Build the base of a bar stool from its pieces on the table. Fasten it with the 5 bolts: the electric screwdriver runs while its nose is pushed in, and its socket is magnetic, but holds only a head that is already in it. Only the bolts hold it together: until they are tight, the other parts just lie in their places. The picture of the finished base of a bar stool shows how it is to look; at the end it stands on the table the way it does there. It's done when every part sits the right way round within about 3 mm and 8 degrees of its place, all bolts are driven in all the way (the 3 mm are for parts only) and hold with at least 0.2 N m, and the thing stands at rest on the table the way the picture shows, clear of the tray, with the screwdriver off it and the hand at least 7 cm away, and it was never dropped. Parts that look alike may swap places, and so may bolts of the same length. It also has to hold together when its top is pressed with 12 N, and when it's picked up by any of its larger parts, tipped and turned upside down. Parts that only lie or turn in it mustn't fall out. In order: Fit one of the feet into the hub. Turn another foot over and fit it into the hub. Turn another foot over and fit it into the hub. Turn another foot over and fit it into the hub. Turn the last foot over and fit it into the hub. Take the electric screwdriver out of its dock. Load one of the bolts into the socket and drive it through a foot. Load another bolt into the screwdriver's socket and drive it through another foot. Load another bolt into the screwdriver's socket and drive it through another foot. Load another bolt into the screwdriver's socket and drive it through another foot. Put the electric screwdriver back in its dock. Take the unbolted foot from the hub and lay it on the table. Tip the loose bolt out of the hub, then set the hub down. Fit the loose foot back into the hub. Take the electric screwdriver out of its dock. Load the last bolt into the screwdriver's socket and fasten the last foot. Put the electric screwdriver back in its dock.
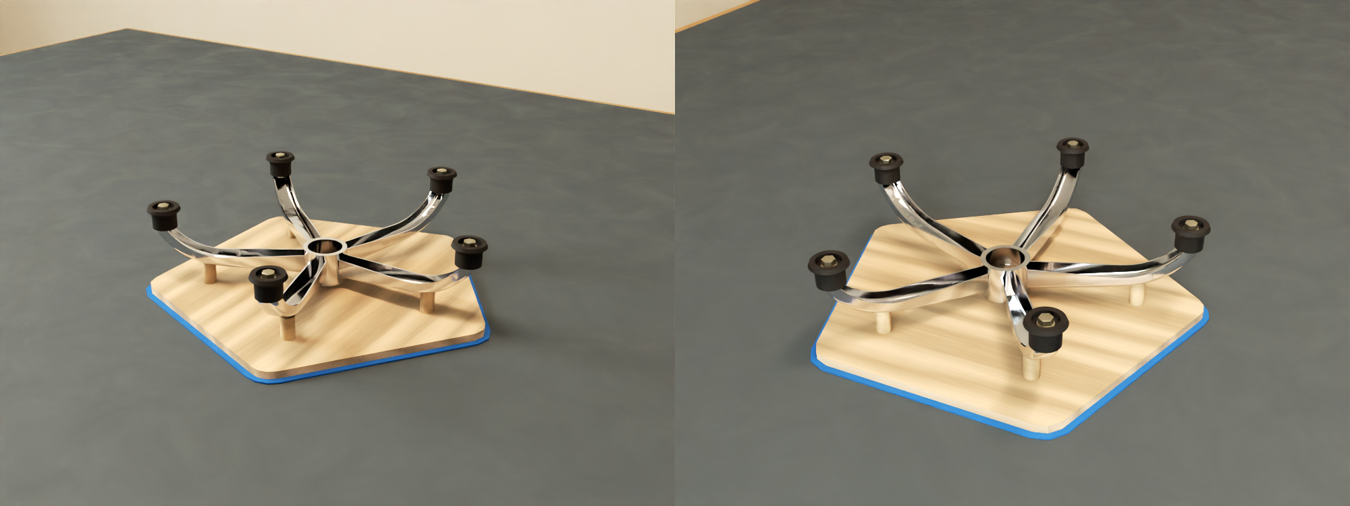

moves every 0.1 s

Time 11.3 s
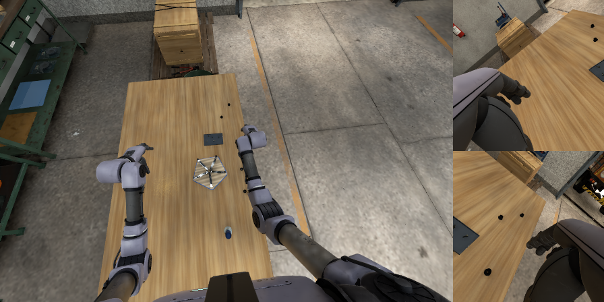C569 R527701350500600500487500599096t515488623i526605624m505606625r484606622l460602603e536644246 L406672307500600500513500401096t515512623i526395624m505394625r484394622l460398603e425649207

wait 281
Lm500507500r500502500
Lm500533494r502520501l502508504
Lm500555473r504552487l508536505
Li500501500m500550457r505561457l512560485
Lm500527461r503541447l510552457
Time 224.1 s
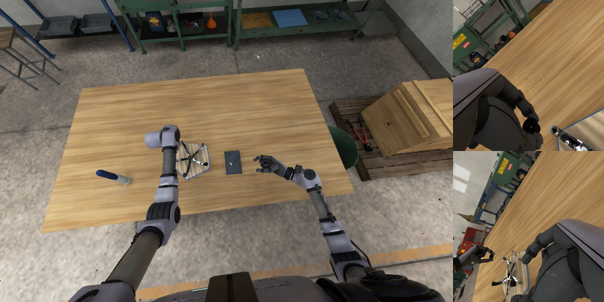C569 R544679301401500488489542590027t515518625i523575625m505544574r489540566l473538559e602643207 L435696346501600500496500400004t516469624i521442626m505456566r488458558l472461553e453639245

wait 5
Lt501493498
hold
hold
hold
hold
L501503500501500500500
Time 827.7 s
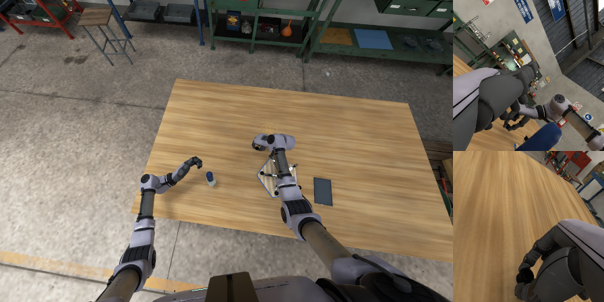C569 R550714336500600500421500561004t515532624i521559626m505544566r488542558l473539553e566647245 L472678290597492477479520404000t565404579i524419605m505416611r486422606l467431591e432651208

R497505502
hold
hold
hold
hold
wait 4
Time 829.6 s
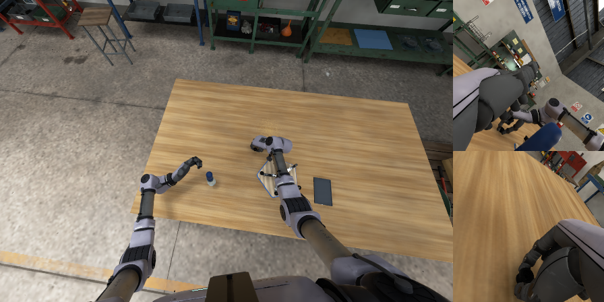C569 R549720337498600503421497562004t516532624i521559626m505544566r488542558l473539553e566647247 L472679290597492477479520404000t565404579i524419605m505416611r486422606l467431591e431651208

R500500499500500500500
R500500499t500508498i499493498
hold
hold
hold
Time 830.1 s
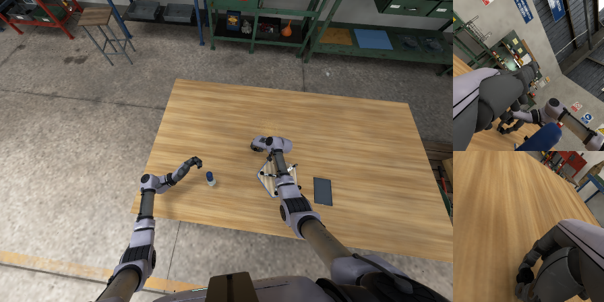C569 R549720337498600503421497562004t515533624i522559626m505544566r488542558l473539553e566647247 L472678290597492477479520404000t565404579i524419605m505416611r486422606l467431591e432651208

Rt502507498
hold
Rt501503499i500497499
R500500500501500501500t499500500i500501500
Rt500499500
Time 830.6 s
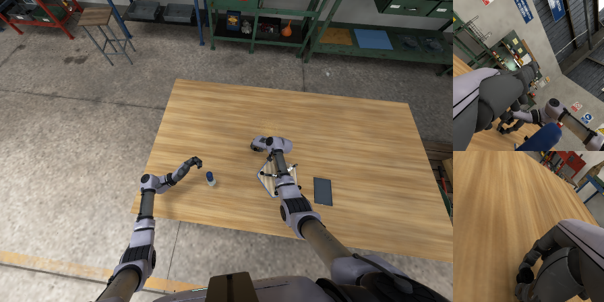C569 R549720337497600503421496562005t515532624i522561626m505544566r488542558l473539553e566647247 L472678290597492477479520404000t565404579i524419605m505416611r486422606l467431591e432651208

R500500499500500500500t500499500
Rt500499500i500501500
R499500500t500498500i500502500
Rt500494500i500506500m500500501r500500501l500500501
Rt501489500i501508500m500500505r500499504l500499503
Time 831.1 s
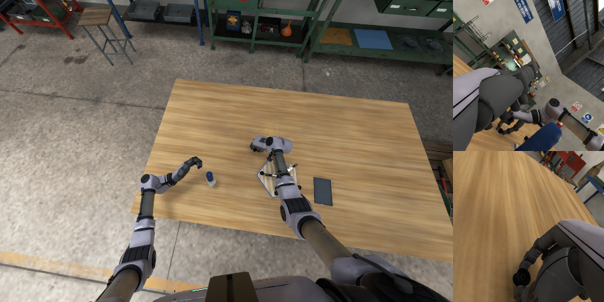C569 R549720337497600503421496562011t515528624i522565626m505544566r488542559l473539554e566647247 L472678290597492477479520404000t565404579i524419605m505416611r486422606l467431591e432651208

Ri501508500m500500506r500499505l500499505
Rt500493500m500500506r500499505
Rr500499504l500500503
Rt500499500m500500502
Rm500500501
Rm500500501
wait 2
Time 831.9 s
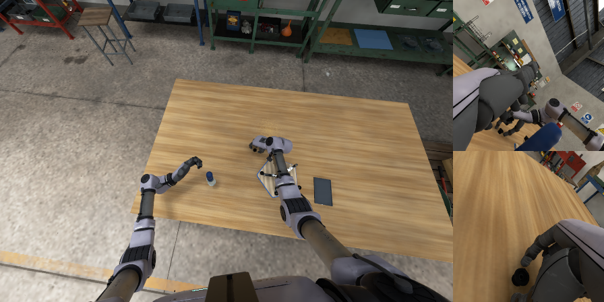C569 R549720337498600503421496562022t515520625i523571626m505544574r489540566l473538559e566647247 L472678290597492477479520404000t565404579i524419605m505416611r486422606l467431591e432651208

Rt500501500
hold
hold
hold
hold
hold
Rt500500501
hold
hold
Rt499500500
hold
hold
hold
Rt499500499
hold
hold
hold
hold
hold
Rt501500500
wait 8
R500499500
R500497499
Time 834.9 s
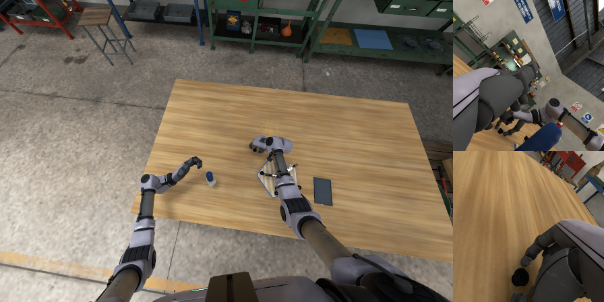C569 R549720337497600503421496562022t515520624i523571626m505544574r489540566l473538559e566647247 L472678290597492477479520404000t565404579i524419605m505416611r486422606l467431591e432651208

R501492498t500501500
R503486497500502500500
R507480493500505500500
R510477488500509500500i500501499
R513477483499513500500t500496500i501504499
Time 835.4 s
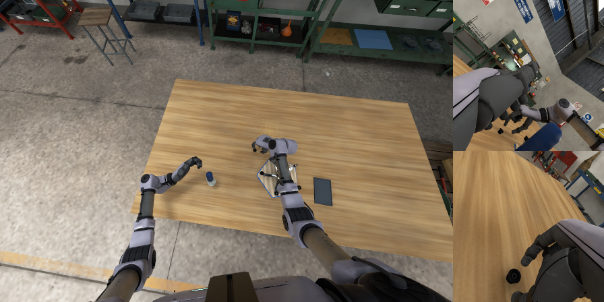C569 R552711333498600504428496569021t515521624i523572625m505544574r489540566l473538559e568650239 L472678290597492477479520404000t565404579i524419605m505416611r486422606l467431591e432651208

R514477480499516500500t500492501i501508500
R517478478499517500500t500493500
R518480477499518500500
R519483478499518500500
R518486478500518500500
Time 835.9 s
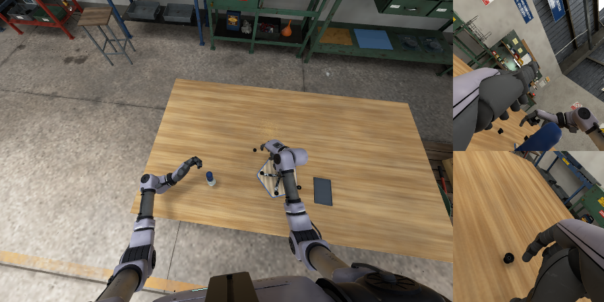C569 R562700321499600503453497588033t515514624i523579626m505544574r489540566l473538559e572653221 L472678290597492477479520404000t565404579i524419605m505416611r486422606l467431591e432651208

R518489478500518500500
R517492478499517500500
R518495478499518500500
R517498479499517500500
R518501478499517499500
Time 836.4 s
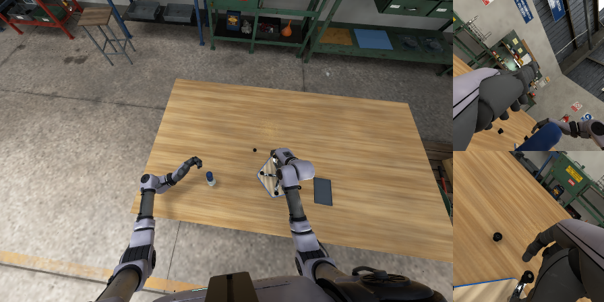C569 R571697310499600502484498599033t515513624i523579626m505544574r489540566l473538559e576653206 L472678290597492477479520404000t565404579i524419605m505416611r486422606l467431591e432651208

R520504478499518499500
R518506478500517500500
R516508478500517500500
R514510478499517499500
R513512480499515499500
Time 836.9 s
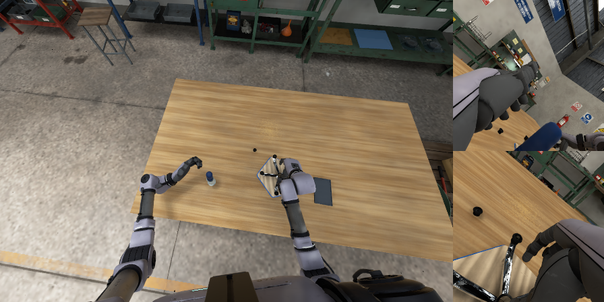C569 R580700298500600501516499599033t515513624i523579626m505544574r489540566l473538559e577651193 L472678290597492477479520404000t565404579i524419605m505416611r486422606l467431591e431651208

R511514484500512499500
R509515489500508500500
R505512494500505500500
R502507498
R500503500
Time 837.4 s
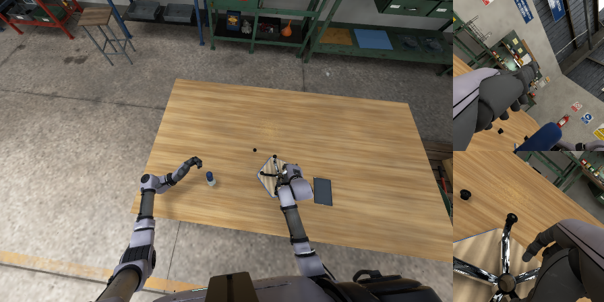C569 R583706294501600501526499596033t515513624i523579626m505544574r489540566l473538559e576650188 L472678290597492477479520404000t565404579i524419605m505416611r486422606l467431591e432651208

hold
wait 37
R500501500t500502500i500499500
R501502500t500507500i499494499m500500499r500501499
R501504500499500500500t500508500i499493499m500500497r500500497l500500497
R500505500t500507499i499494499r500500497
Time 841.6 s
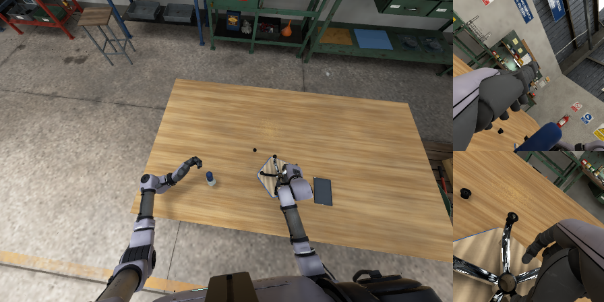C569 R583707294501600501526499597025t515519624i523574625m505544573r489540564l473538558e576650189 L472679290597492477479520404000t565404579i524419605m505416611r486422606l467431591e432651208

R500505500t500497500i500502500m500500501r500500502l500500501
R501505500i500504501r500500503
R501506500
R501506500500499501500m500500501
R500506500
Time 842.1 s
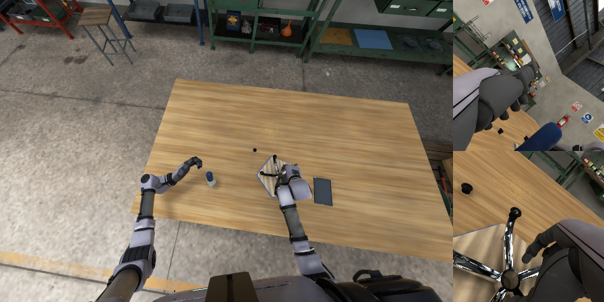C569 R583710294500600500526500597029t515516624i523577626m505544574r489540566l473538559e577650189 L472678290597492477479520404000t565404579i524419605m505416611r486422606l467431591e432651208

R500506500
R500505499499500500500
R500505499
R501505500
R500505500
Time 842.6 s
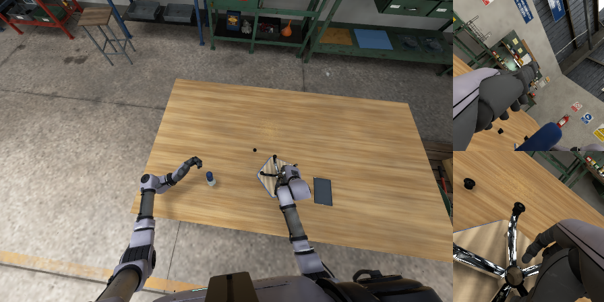C569 R584713293500600499525501597029t515516624i523577626m505544574r489540566l473538559e577650190 L472679290597492477479520404000t565404579i524419605m505416611r486422606l467431591e432651208

R499505501
R499506501
R500507501
R501507500
R501506500
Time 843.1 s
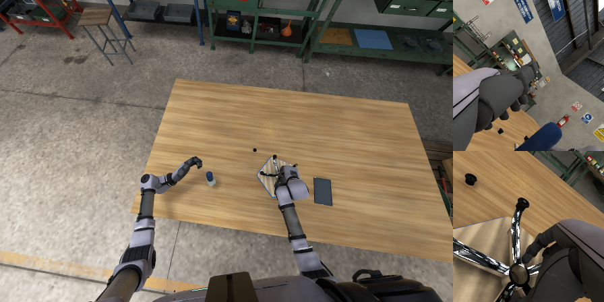C569 R584716294500600499525501597029t515516624i523577626m505544574r489540566l473538559e576651191 L472678290597492477479520404000t565404579i524419605m505416611r486422606l467431591e432651208

R501504500
hold
R500501500
hold
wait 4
R499500500
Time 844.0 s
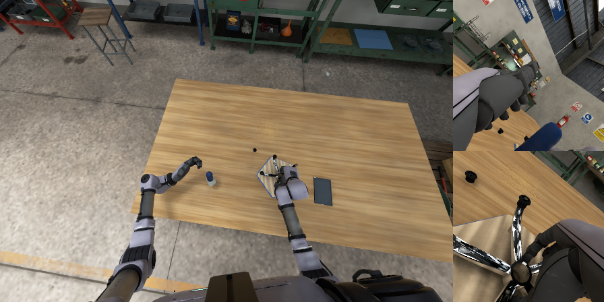C569 R584718294500600499525501597029t515516624i523577626m505544574r489540566l473538559e576651191 L472679290597492477479520404000t565404579i524419605m505416611r486422606l467431591e432651208

Rt500504500i500496500
Rt500505500i500495500
Rt500505500i500494500
Rt500504500i500494500
Rt500503500i500494500
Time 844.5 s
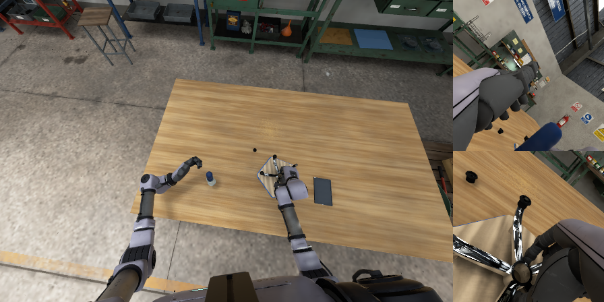C569 R584718294500600499525501597019t515522624i522569626m505544574r489540566l473538559e576651191 L472679290597492477479520404000t565404579i524419605m505416611r486422606l467431591e432651208

Rt500503500i500494500
Rt500503500i500494500
R500500500t500504500i500499499
Rt500504500i500500499
Rt500505499i499491498
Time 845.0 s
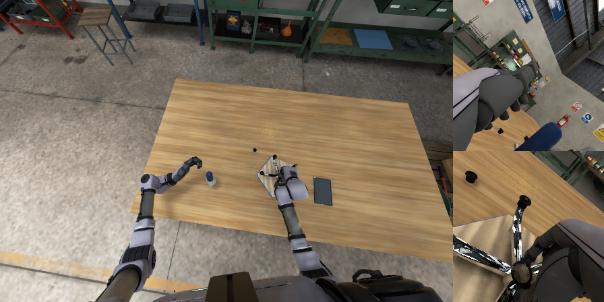C569 R584718294500600499525501597014t515525624i522567626m505544574r489540566l473538559e576651191 L472679290597492477479520404000t565404579i524419605m505416611r486422606l467431591e432651208

Rt501517495i498478493m500500497r500500498l500500498
Rt503529489i497467485r500500497
Rt504533487i497465482m500500497r500500497l500500497
Rt504533487m500500497r500500497
Rm500500497r500500497l500500498
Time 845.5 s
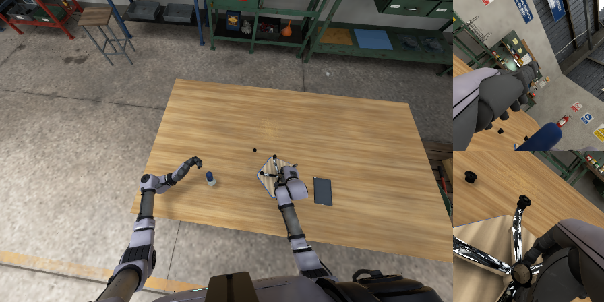C569 R584718294500600500526500597011t515527624i522563625m505544570r489540562l473538556e576651191 L472678290597492477479520404000t565404579i524419605m505416611r486422606l467431591e432651208

Rm500500497r500500497l500500498
Rm500500497r500500497l500500498
Rm500500497r500501497l500501498
Rm500500497l500501498
Rm500500497r500501498l500501498
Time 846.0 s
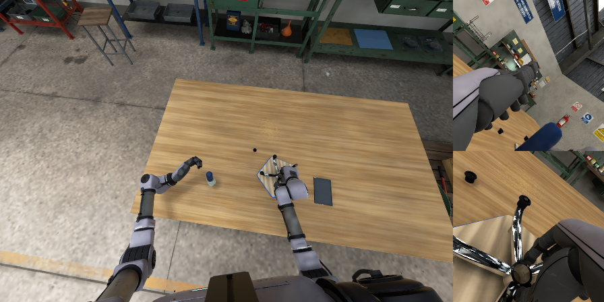C569 R584718294500600500526500597011t515527624i522563625m505544565r488541558l473539553e575651191 L472678290597492477479520404000t565404579i524419605m505416611r486422606l467431591e432651208

Rm500501498r500501498l500501498
Rm500501498
Rr500501499l500501499
Ri497466483r500501500
Rr500501500
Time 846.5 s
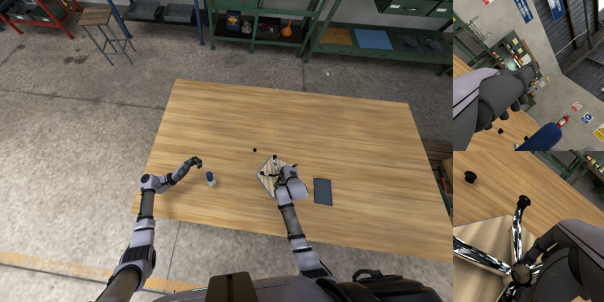C569 R584718294500600500526500597011t515527624i522563626m505545563r488542556l472540551e575651191 L472678290597492477479520404000t565404579i524419605m505416611r486422606l467431591e432651208

hold
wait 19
R500499500
R499497500
R499495500
R499494500
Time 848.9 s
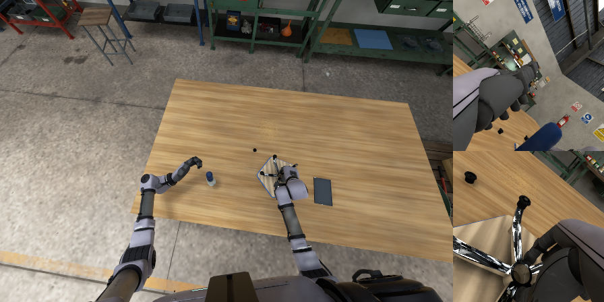C569 R584717294500600500526500597011t515527624i522563626m505545563r488543556l472540551e575651191 L472678290597492477479520404000t565404579i524419605m505416611r486422606l467431591e432651208

R499494500
R500493500
R501494501t509532487
hold
hold
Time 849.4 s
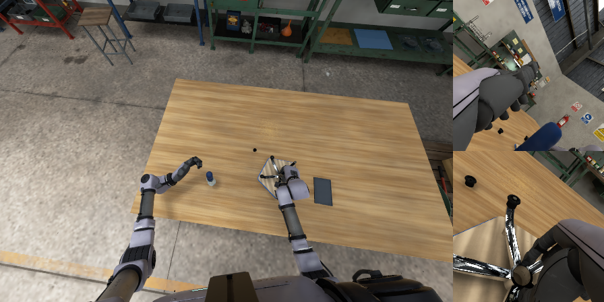C569 R583715294500600499525501597011t511528624i522562626m505545563r488543556l472540551e576651191 L472679290597492477479520404000t565404579i524419605m505416611r486422606l467431591e432651208

hold
Rt510533487
hold
Rt510533486
hold
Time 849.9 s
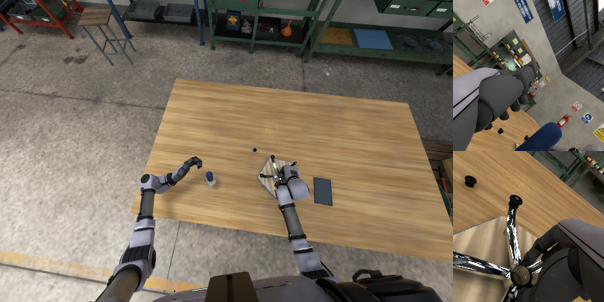C569 R583715294500600499525501597011t512527624i522562626m505545563r488543556l472540551e576651191 L472678290597492477479520404000t565404579i524419605m505416611r486422606l467431591e432651208

hold
hold
hold
hold
Rt510533486
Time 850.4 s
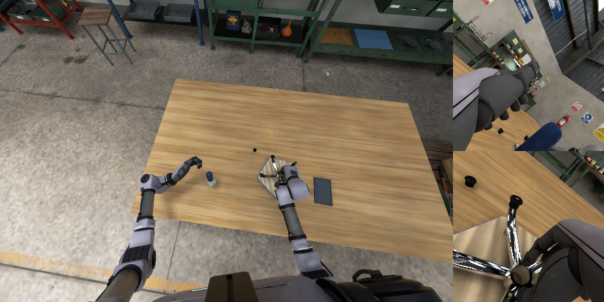C569 R583715294500600499525500597011t513528624i522562626m505545563r488543556l472540551e576651191 L472678290597492477479520404000t565404579i524419605m505416611r486422606l467431591e432651208

hold
hold
hold
hold
hold
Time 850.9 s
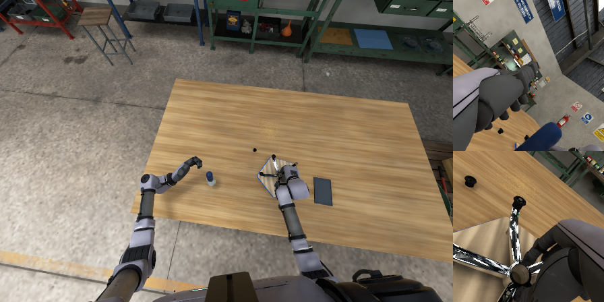C569 R583715294500600499525501597011t515527624i522563626m505545563r488543556l472540551e576651191 L472678290597492477479520404000t565404579i524419605m505416611r486422606l467431591e432651208

hold
hold
hold
hold
hold
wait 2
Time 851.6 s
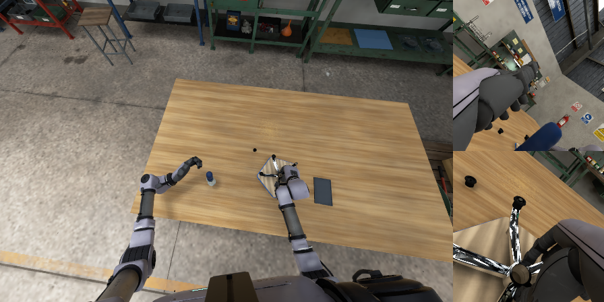C569 R583715294500600499525501597011t515527624i522563626m505545563r488543556l472540551e576651191 L472679290597492477479520404000t565404579i524419605m505416611r486422606l467431591e432651208

hold
hold
hold
hold
hold
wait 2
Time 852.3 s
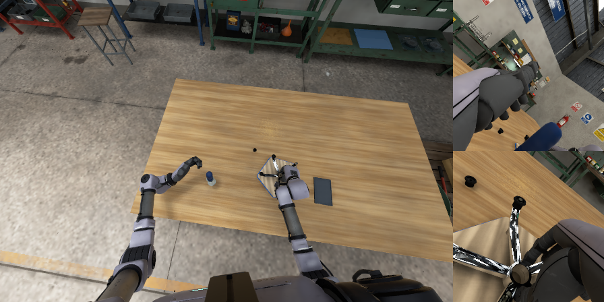C569 R583715294500600499525501597011t515527624i522563626m505545563r488543556l472540551e576651191 L472679290597492477479520404000t565404579i524419605m505416611r486422606l467431591e432651208

hold
hold
hold
hold
hold
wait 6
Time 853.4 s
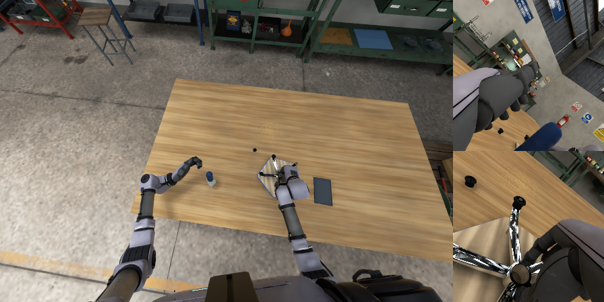C569 R583715294500600499525501597011t515527624i522563626m505545563r488543556l472540551e576651191 L472679290597492477479520404000t565404579i524419605m505416611r486422606l467431591e432651208

hold
R500498500
R500496500
R500494499
R500491500500499499500
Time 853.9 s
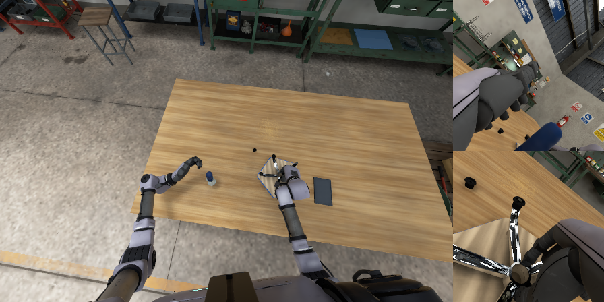C569 R583713294500600499525500597011t515527624i522563626m505545563r488543556l472540551e576651190 L472679290597492477479520404000t565404579i524419605m505416611r486422606l467431591e432651208

R501489500498498498500
R501488501497496496500
R503487501495495494500
R504488500494494493500
R505488499494493492500
